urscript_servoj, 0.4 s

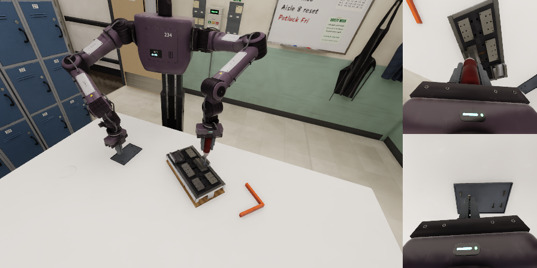R joints 57 37 -87 84 -69 -24 58, 452 -171 41, 0 0 -100, -96 29 0, 2. L joints 104 48 -125 94 -64 7 -31, 502 290 193, 2 0 -100, 24 -97 0, 33. Torso joints 816. Base. Camera 1137 272 753, -79 -2 -61, -9 99 9
servoj([0.9930, 0.6398, -1.5104, 1.4580, -1.2019, -0.4173, 1.0168]) # right
rq_move(251) # right
servoj([1.8139, 0.8419, -2.1902, 1.6382, -1.1155, 0.1167, -0.5482]) # left
rq_move(179) # left
set_torso([0.816])
set_base([0.000, 0.000, 0.0000])

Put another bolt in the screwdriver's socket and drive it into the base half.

servoj([0.9935, 0.6394, -1.5099, 1.4572, -1.2035, -0.4166, 1.0173]) # right
rq_move(255) # right
servoj([1.8064, 0.8380, -2.1930, 1.6314, -1.1133, 0.1211, -0.5509]) # left
rq_move(201) # left
set_base([0.000, 0.000, -0.0002])
